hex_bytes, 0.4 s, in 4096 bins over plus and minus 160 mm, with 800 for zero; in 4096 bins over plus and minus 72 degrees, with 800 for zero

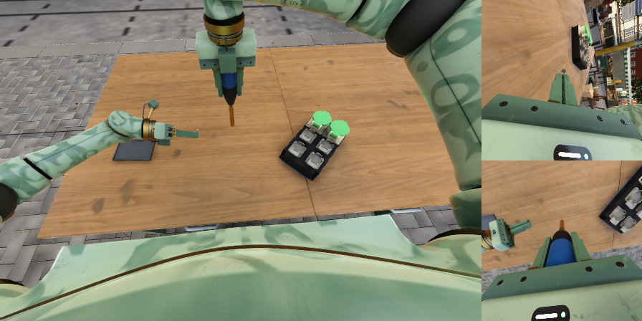R -28 280 342, 0 100 2, 100 -1 9, 36. L -161 460 335, 91 39 14, 40 -73 -55, 3. Base. Camera 562, 0 89 45, 100 0 0

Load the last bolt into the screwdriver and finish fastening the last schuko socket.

83469580B800800800C318A38F69ED7518CDB41FFC800800800
